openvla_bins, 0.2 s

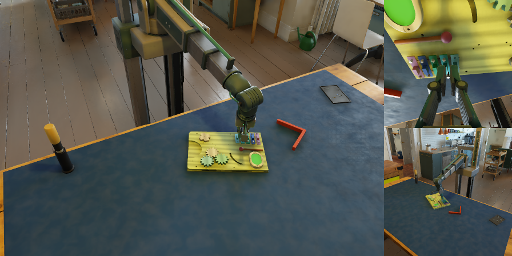R 204 24 1165, 4 54 84, -99 -7 9, 7. Base. Camera 872, 0 -74 -67

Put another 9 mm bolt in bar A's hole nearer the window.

124 136 131 130 123 122 19 128 128 128
